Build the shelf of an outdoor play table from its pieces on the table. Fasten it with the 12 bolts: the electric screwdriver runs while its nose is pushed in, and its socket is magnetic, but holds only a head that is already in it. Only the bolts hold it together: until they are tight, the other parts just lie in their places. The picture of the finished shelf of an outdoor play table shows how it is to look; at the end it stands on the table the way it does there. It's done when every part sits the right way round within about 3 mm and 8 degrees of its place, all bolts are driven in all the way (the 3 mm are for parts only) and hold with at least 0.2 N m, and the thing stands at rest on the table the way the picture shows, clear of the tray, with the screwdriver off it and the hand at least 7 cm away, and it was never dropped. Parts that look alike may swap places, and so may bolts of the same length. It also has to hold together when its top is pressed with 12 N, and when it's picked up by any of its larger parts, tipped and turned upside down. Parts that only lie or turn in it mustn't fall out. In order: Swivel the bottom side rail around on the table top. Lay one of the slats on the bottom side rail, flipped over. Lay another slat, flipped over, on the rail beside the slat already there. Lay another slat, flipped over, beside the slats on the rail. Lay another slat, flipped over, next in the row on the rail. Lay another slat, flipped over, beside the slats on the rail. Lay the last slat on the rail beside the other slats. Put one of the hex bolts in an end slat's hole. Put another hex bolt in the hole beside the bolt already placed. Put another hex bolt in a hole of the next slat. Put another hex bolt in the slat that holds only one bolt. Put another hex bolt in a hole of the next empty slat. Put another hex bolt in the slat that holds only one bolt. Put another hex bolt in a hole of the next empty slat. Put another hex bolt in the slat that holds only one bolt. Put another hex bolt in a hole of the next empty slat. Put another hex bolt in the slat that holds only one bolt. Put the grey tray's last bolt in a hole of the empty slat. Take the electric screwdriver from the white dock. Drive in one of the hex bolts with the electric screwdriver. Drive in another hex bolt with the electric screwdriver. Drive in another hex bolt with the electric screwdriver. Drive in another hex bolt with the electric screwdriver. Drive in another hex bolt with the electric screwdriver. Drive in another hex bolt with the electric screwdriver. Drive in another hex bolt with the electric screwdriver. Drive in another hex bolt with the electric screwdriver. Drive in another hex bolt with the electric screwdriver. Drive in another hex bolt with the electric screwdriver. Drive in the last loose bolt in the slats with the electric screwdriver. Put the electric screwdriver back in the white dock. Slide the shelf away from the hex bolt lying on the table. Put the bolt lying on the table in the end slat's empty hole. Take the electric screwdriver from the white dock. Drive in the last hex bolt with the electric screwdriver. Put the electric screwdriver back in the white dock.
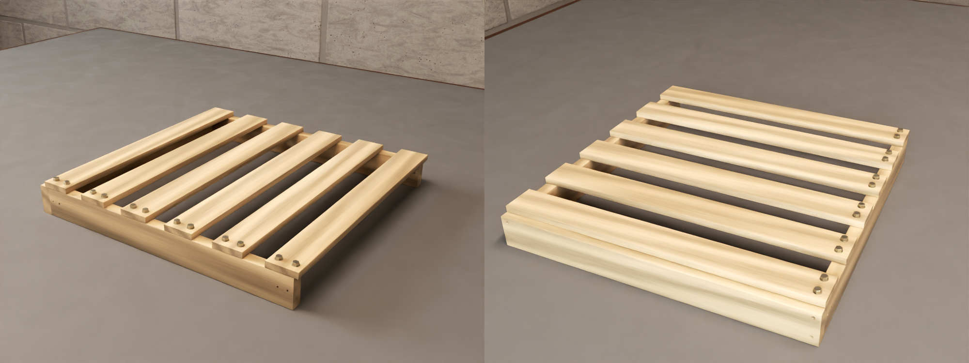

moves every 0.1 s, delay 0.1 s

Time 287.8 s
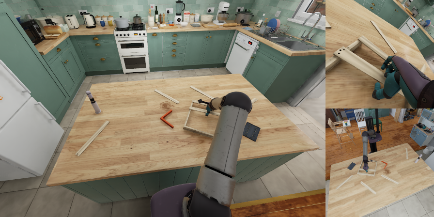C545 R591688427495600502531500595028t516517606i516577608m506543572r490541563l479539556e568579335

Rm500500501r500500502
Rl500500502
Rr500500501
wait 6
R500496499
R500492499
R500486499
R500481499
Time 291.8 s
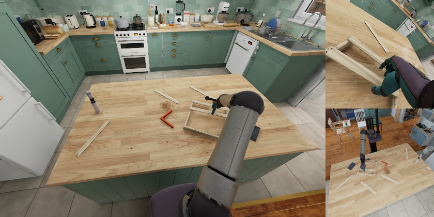C545 R605679422497600500531500595034t515512624i515580625m506543574r490541566l478539560e577575327

R549501482500501498500
R539501485500500498500t500501500
R527500490t500512499i501486498m500500498r500500499l501500499
R515500494500500499500t500501500i500500499m500500501r500500501l501500500
Ri500503500m500500501
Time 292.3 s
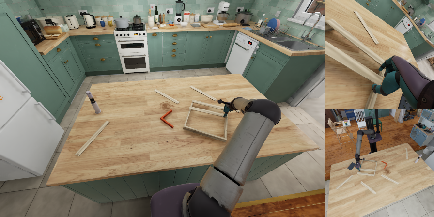C545 R619679418500600500532500595021t515521624i516571625m506543573r490541565l479539559e583578323

hold
hold
hold
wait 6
R499501499
R499503499
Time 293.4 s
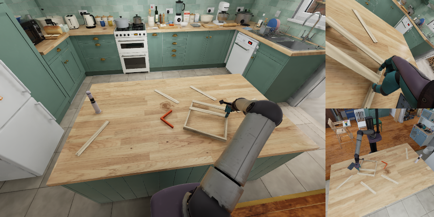C545 R620679417500600500532500595028t515517624i515577625m506543574r490541566l479539559e583578323

R498507500
R498509500
R498510500
R499509499
R500507499
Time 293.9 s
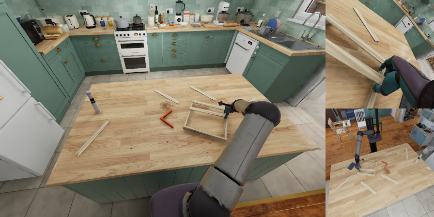C545 R620683418500600500532500595028t515517624i515577625m506543574r490541566l479539559e584581324

hold
R500501499
hold
R499499499
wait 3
Rt500505500i500495500
hold
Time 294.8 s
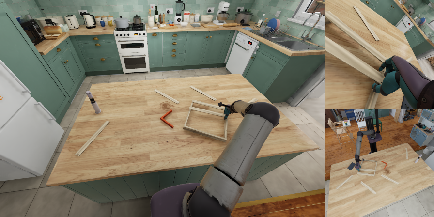C545 R620685418500600500532500595027t515518624i515576625m506543574r490541566l479539559e584582325

Rt500505500
Rt500504500i500496500
Rt500504500i500496500
Rt500504500i500496500
Rt500504500i500496500
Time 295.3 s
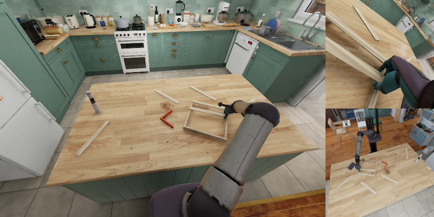C545 R620685418500600500532500595017t515524624i516570625m506543574r490541566l479539559e584582325

Rt500501500i500499500
Rt500504499i500495499m500500499r500500498l500500499
Rt500507498i500492498m500500497r500500497l500500497
hold
Rt501508498i501492498m500500497r500500497l500500497
Rm500500497r500500497
Rm500500497l501501498
Rt500508499m500500497r500500497l501501498
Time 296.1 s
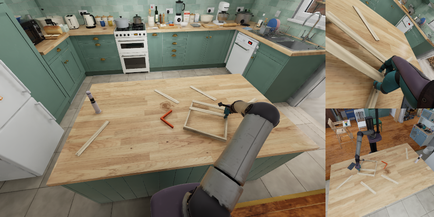C545 R620685418500600500532500595015t515525624i515568625m506543570r490541562l479539556e584582325

Rm500500497l500501498
Rm500500497r500501497l500500498
R499498499m500500497l500501498
R499495499m500501498r500501498
R499490499500500501500m500501498l500501499
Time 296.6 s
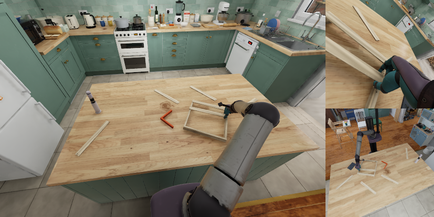C545 R620684418500600500532500595015t515525624i515568625m506544565r490541558l479541552e584581325

R498481500500500502500r499501499
R497472500501500503500
R495461501502500504500
R492453501502500504500
R488447502502500505500
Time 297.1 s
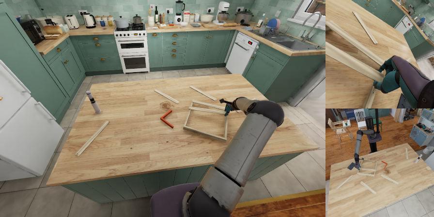C545 R619674418496600502532500595016t515525624i515568625m506544563r490542557l479542552e583575321

R484445503502500506500
R481445505502500506500
R478445507502500506500
R474447509502500506500
R470449509502500506500
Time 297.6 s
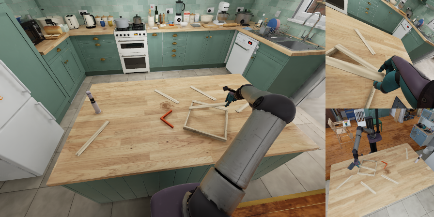C545 R612652420489599504532500595016t515525624i515568625m506544563r490542557l478542552e580565317

R466453510502499506500t501508498i501493499
R463455510502499506500e487485496
R460459512502500507500
R458462513502500506500i501492498
R456465514502500506500
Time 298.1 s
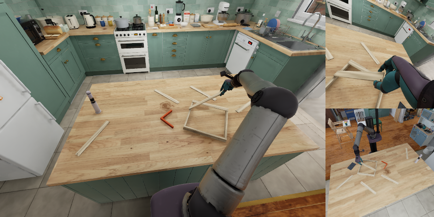C545 R595630426478597507532500595015t515527624i515568625m506544563r490542557l478542552e572556314

R453469515502500506500
R451473515502500506500
R451478515502500506500
R452481515502500506500
R459484513502500505500
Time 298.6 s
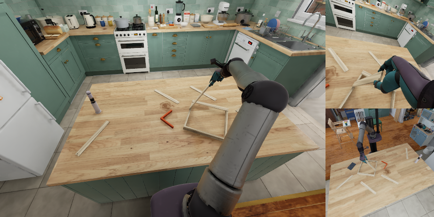C545 R576619432471595510532500595013t515528624i516566625m506544563r490542557l478542552e565553316

R476485507501500504500
R497485500
R522486492499500498500
R540487486499500495500
R552490481498500492500
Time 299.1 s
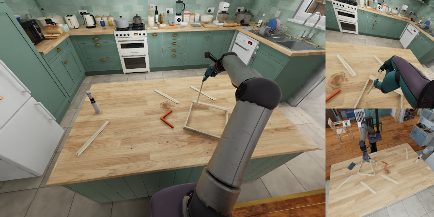C545 R573612433467594511532500595011t515528624i516566624m506544563r490542557l478542552e566553314

R555494479497500490500
R556496479496500488500
R555498480495500487500
R555498480495500487500
R556499479496500487500
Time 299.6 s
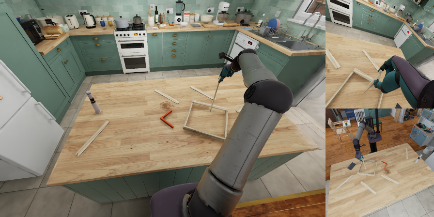C545 R592610427481598506532500595011t515528624i516566624m506544563r490542557l478542552e566552313

R554499480496500487500
R553500481496500488500
R548500483496500489500
R544501484497500490500
R536502486497500492500
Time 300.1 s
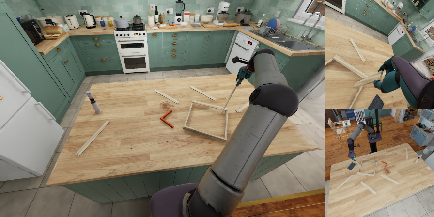C545 R619610418501600499532500595011t515528624i516566624m506544563r490542557l478542552e572555313

R528503489498500493500
R520502492
R513501494499500497500
hold
hold
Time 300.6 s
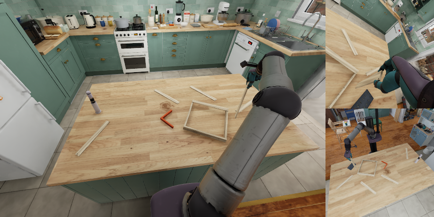C545 R630611414509600497532500595011t515528624i516566624m506544563r490542557l478542552e574557313

R499499499500500499500
hold
hold
hold
hold
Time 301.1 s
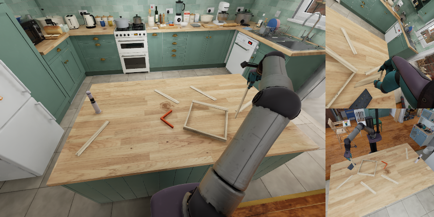C545 R631611414510599496532500595011t515528624i516566624m506544563r490542557l478542552e574557313

hold
hold
hold
hold
R499502499
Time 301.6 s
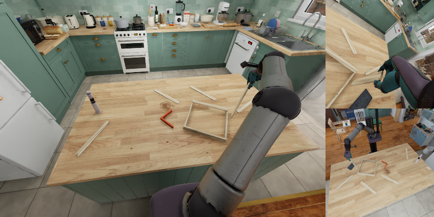C545 R630611414510599496532500595011t515528624i516566624m506544563r490542557l478542552e574557313

R499506499
R498513499
R497518499
R491519501
R483516504
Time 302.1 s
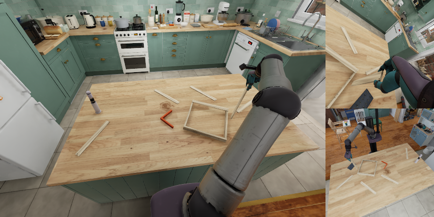C545 R630615414510599496532500595011t515528624i516566624m506544563r490542557l478542552e574557313

R472510508501500501500
R463506511e488493503
R456504514501500502500
R451505515501500502500
R449509515501500502500
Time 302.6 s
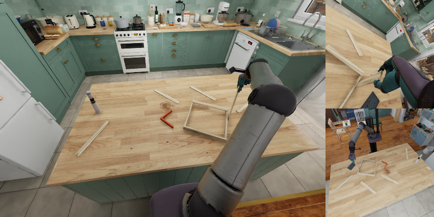C545 R616621419508600497532500595011t515528624i516566624m506544563r490542557l478542552e568554315

R450513515501500502500
R451516515501500503500
R454520514
R455525514501500503500
R457528513
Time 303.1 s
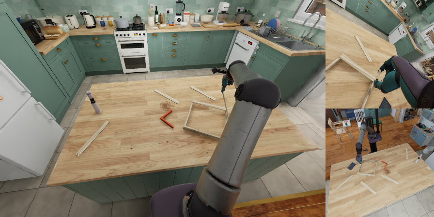C545 R598629425505600498532500595011t515528624i516566624m506544563r490542557l478542552e562554318

R459532513501500502500
R460534512501500502500
R463538511501500502500
R466540510501500502500
R469543509
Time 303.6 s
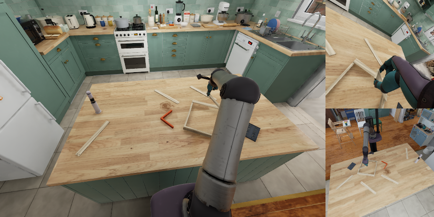C545 R582642431502600499532500595011t515528624i516566624m506544563r490542557l478542552e556557324

R472545508
R476544506
R479542505
R484537504
R488532503
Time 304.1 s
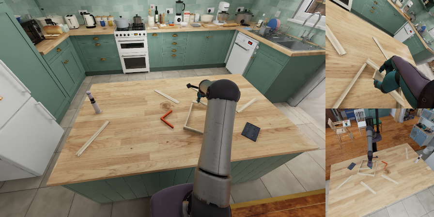C545 R570662434501600500532500595011t515528624i516566624m506544563r490542557l478542552e549565332

R492525502
R494520501
R496518500
R496518500500500501500
R496518500
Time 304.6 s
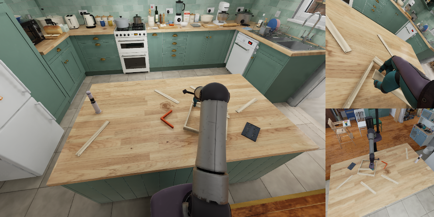C545 R566675436501600500532500595011t515528624i516566624m506544563r490542557l478542552e546572338

R496517501
R497518500
R497516501
R497514500
R496509501
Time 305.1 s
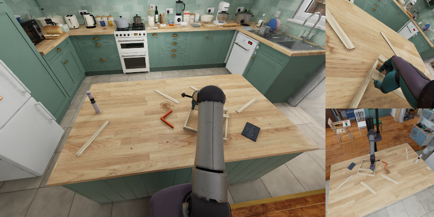C545 R564683436500600500532500595011t515528624i516566624m506544563r490542557l478542552e545577341

R496505500
R497502500
R498500500
hold
hold
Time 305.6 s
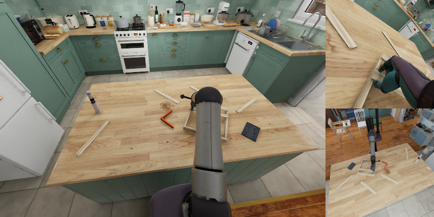C545 R563685437500600500532500595011t515528624i516566624m506544563r490542557l478542552e544579341

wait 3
Rt500503500i500498500
Rt499500500i500499500
Rt500498500i500502500
Rt500496500i500504500
Rt500490500i500510500m500499503r500500502l500499502
Ri500512500m500500506l500499504
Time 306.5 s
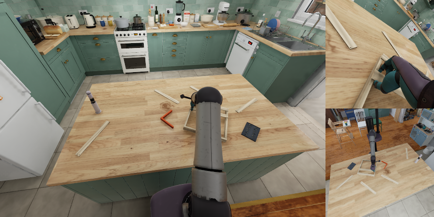C545 R563685437500600500532500595016t515525624i516569625m506544563r490542557l478541552e544579341

Ri500511500m500500506r500498506l500499503
Rt500497500i500508500m500500506r500499504l501498503
Rm500500505r500501504l501498503
Rr500500502l501499504
Ri499500501m500500502r500500502
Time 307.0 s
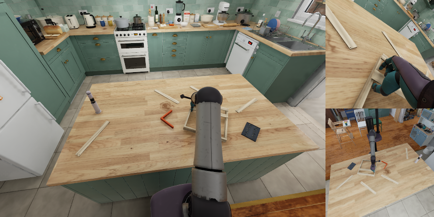C545 R563685437500600500532500595031t515517624i515582625m506544573r490541563l479539557e544579341

hold
Ri500498501r500500501
Ri500497500r500499501
Ri500497500
Ri500497500
Ri501498500
R500498499
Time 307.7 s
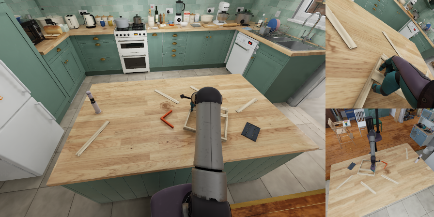C545 R563685437500600500532500595030t515516624i514579626m506544574r490540566l479539559e544579341

R500495499
R501490499i500498499
R506485497t501510499i501489498m500500499r500500499l500500499
R515483494t502522496i502478495m500500497r500500497l500500498
R527485490t502530492i503471492l501500497
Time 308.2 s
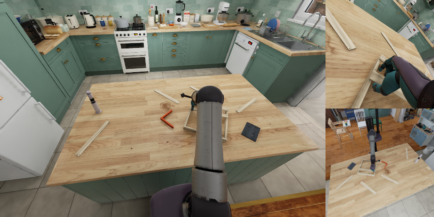C545 R564682436500600500532500595021t515522624i516571624m506544573r490540565l479539559e545577340

R538490486t499492501i499508502m500500502r500500502l500500501
R547494483m500500502r500500502
R551496483m500500502r500500502
R550499483m500500501r500500501
R544500484
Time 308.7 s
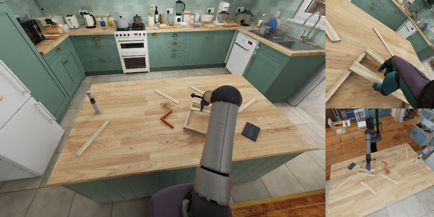C545 R584678430500600500532500595025t515519624i515574625m506544574r490540566l478539559e561573334

R533500488
R521499492
R510499496
hold
hold
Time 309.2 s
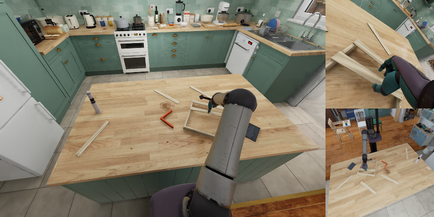C545 R590678428500600500532500595026t515518624i515575625m506544574r490540566l478539559e565573333

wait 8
R500501498
R500504498
R500509498
R500512499
R500513499
R500512499
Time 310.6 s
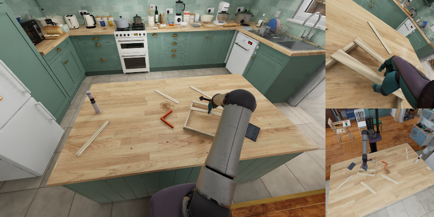C545 R593681426500600500532500595026t515518624i515575625m506544574r490540566l478539559e568575332

R499509499
R499505499
hold
hold
hold
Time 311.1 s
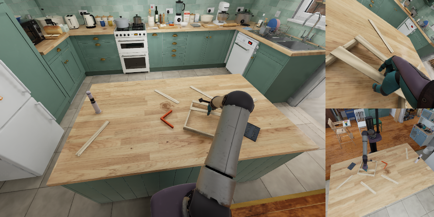C545 R590685428500600500532500595026t515518624i515575625m506544574r490540566l478539559e565577335

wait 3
Rt500505500i500495500
hold
Ri500495500
Rt500503501i500495500
Rt500503501i500495500
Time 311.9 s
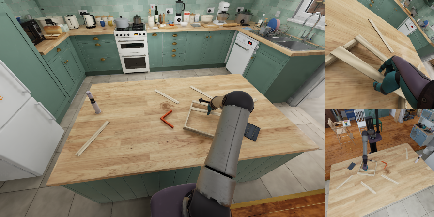C545 R590685428500600500532500595019t515522624i515570626m506544574r490540566l478539559e565577335

Rt500504500i500494500
Rt500503499i500497499
Rt501507498i501493498m500500498r500501498l501501498
Rt501508498i501492497m500500497r500500497
Rt501509498i501491498m500500497r500500497l501500497
Rm500500497r500500497l500500498
